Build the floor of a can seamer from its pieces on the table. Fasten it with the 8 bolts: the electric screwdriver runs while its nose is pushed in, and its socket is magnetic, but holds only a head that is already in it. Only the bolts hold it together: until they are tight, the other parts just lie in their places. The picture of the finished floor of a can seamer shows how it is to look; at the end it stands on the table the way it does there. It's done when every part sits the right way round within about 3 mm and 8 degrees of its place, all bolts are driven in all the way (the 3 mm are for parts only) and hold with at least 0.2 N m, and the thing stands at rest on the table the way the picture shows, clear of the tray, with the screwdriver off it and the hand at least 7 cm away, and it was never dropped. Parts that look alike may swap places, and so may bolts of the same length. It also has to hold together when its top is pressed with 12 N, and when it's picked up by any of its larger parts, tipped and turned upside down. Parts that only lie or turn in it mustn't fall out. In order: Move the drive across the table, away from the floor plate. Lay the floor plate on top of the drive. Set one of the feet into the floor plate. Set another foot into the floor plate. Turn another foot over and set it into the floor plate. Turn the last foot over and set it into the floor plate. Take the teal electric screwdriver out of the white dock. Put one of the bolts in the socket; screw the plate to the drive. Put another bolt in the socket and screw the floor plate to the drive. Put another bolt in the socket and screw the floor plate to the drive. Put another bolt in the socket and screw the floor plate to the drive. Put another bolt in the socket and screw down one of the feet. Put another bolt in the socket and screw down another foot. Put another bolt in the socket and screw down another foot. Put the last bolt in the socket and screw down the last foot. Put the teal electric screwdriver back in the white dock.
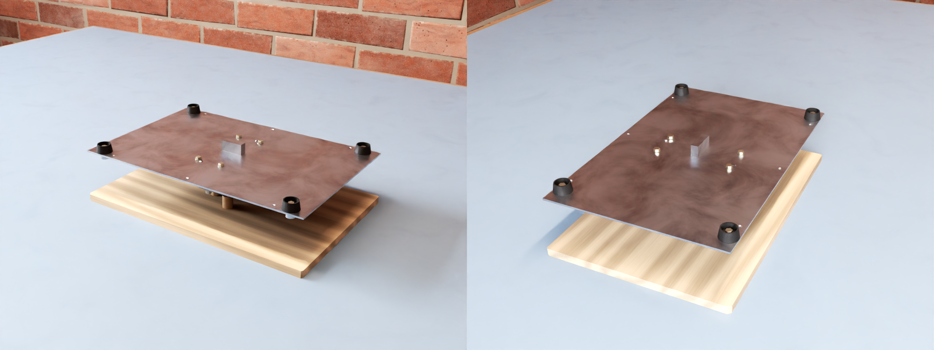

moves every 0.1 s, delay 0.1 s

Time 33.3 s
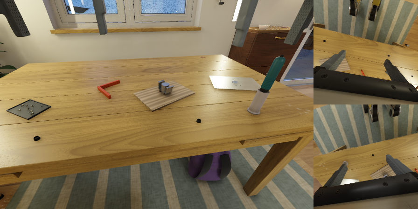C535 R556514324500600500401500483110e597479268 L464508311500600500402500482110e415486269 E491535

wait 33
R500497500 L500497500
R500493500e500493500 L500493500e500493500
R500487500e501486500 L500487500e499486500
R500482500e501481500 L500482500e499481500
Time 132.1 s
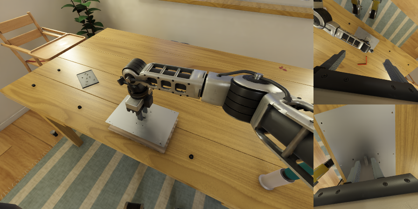C550 R487612331502600500540499591030e550551299 L486503320501600500400501508110e428481292 E505550

R527479494
R538482492
R545485491
R549487491
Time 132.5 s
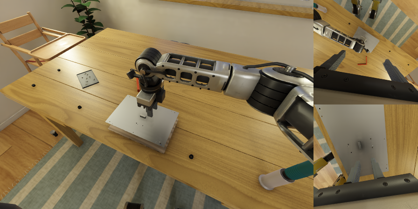C550 R502604328501600501540499591030e567548300 L486503320501600500400501508110e428481292 E505550

R550487491
R549486492
R549485492
R549485491
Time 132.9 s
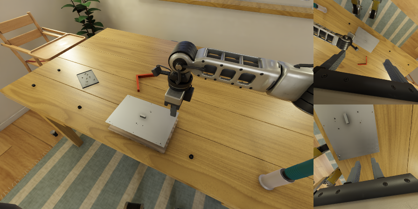C550 R523598325501600501540499591030e588545295 L486503320501600500400501508110e428481292 E505550

R548484489 L501501500500500500497
R546480488 L504508498500499500500e499499498
R545477487 L508518496500498500494e498497496
R543475486 L513529495500496500500e498494494
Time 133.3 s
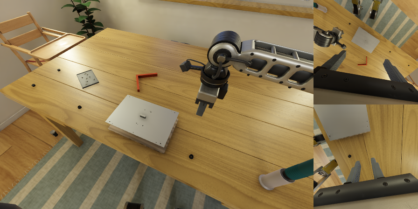C550 R543589320501600500541499591030e605540284 L488506320501600500400501506101e428480291 E505550

R541474485 L517539493500495500493
R541474486 L519544490500495500500e502504504
R543473486 L520545489500494500493
R543473484 L521545489500494500500
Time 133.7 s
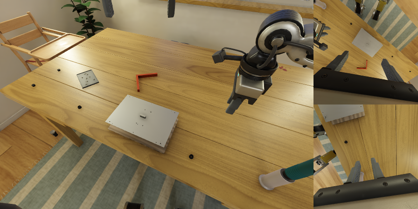C550 R562578314501600500540499591030e618534271 L496524316500600500400500498087e429481292 E505550

R542475482 L521546489500494500494
R540479480 L522546489500494499500e514507510
R540483478 L522545488500494499493
R542487474500500501500 L520544488500495500500
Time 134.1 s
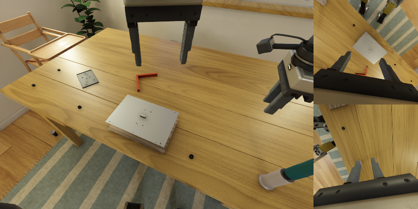C550 R580568305501600500540499591030e627530254 L506545311500600500401500489074e435485297 E505550

R543490472 L519544488500495500494
R542494469 L520545488500494500500e523510509
R539497468 L520545488500494499493
R536499469 L521545490500494499500
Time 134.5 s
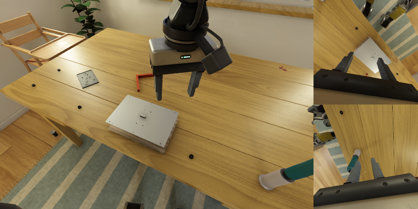C550 R598565292500600501540499591030e632527231 L514565306500600500402500480061e445490301 E505550

R534500471 L521546492500494500493
R528501476 L521547492500494500500e533517506
R521502482 L521548490501495499494
R512502490 L520547490501495499500
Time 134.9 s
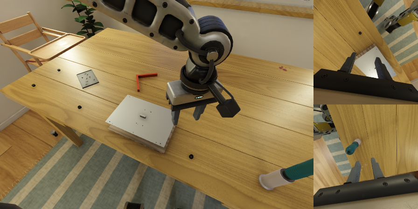C550 R610566282500600501540500592030e630526214 L523585302500600500404500472048e459498305 E505550

L520547491500494500493
L519547491500494500500
L517547491500494499494e524537503
L514546493500494499500e513549506
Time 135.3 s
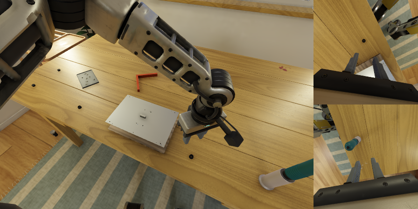C550 R611566281500600500540500591030e630525213 L532606298500600500407500463035e472511306 E505550

L511545496500495500497e506555506
Re500502501 L507537499501496500500e501547503
L502527501501497499500e498533501
Re500503501 L500515501
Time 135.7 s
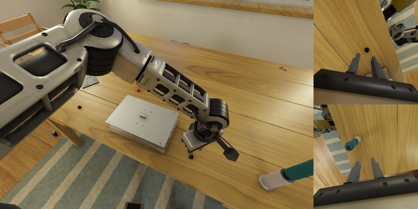C550 R611566281500600500540500591030e630525213 L535622297500600500410500457032e473531308 E505550

L500504501500499500500
hold
hold
R500500500
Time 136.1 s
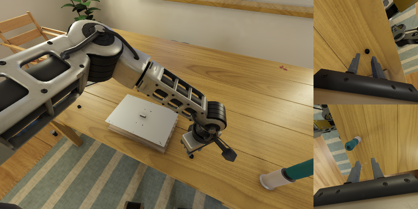C550 R611565281500600500540500591030e630525213 L535623297500600500410500456032e473532308 E505550

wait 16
L500502499
L500508497
L500514496
L500516496
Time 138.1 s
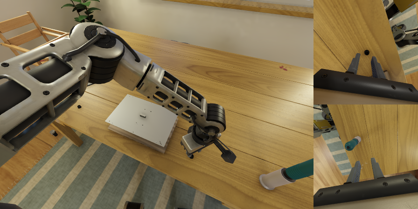C550 R611565281500600500540500591030e630525213 L535626296500600500410500456032e474534307 E505550

L500515498
L500512499
L500509499
L500507500
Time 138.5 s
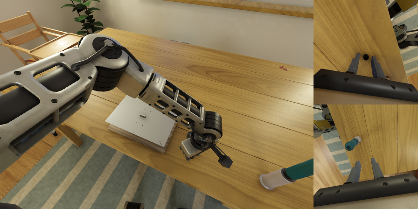C550 R611565281500600500540500591030e630525213 L535631296500600500410500456032e475538306 E505550

L500505500500500500486
hold
hold
hold
L500502500500500500482
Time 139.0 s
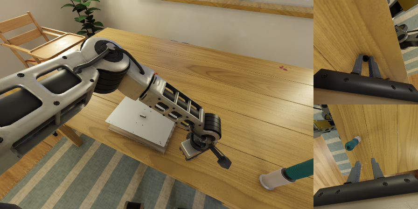C550 R611565281500600500540500591030e630525213 L535632296500600500410500456017e475538306 E505550

hold
hold
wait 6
Le492513500
Re500500501
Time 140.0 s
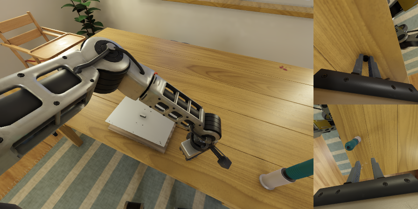C550 R611565281500600500540500591030e630525213 L535632296500600500410500456016e474540306 E505550

L499502500
hold
hold
hold
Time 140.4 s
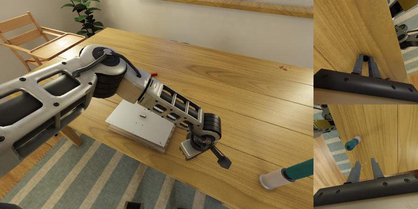C550 R611565281500600500541500591030e630525213 L535632296500600500410500456016e473542306 E505550

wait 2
L499497500
L499486500
L500473499
L501464499
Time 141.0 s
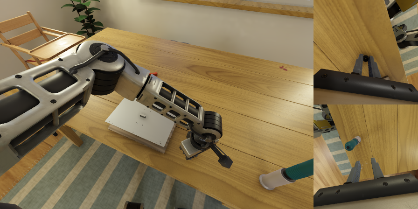C550 R611565281500600500540500591030e630525213 L535626295500600500410500456016e472538307 E505550

L501463499
L500470499
L499481499
L499491500
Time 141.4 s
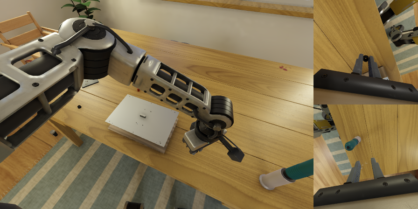C550 R611565281500600500540500591030e630525213 L535613295500600500410500456016e470530309 E505550

hold
hold
hold
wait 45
L500498502
